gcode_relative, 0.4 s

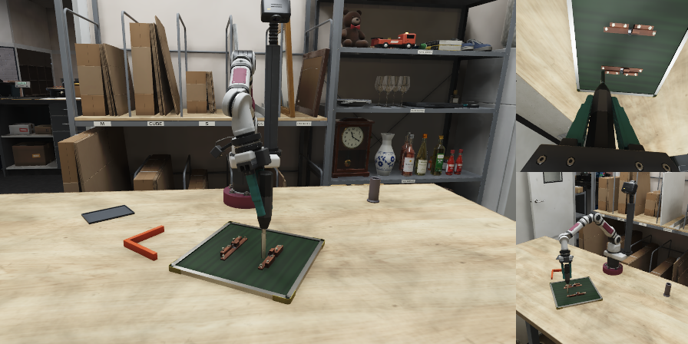R 514 -7 926, 16 25 -95, -84 54 0, 33. Camera 1264 -126 1212, -96 13 -25, 13 99 2

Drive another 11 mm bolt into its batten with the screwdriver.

G91 G1 X-1.3 Y-2.6 Z-2.7 A0.0 B0.0 C0.0 S1.4
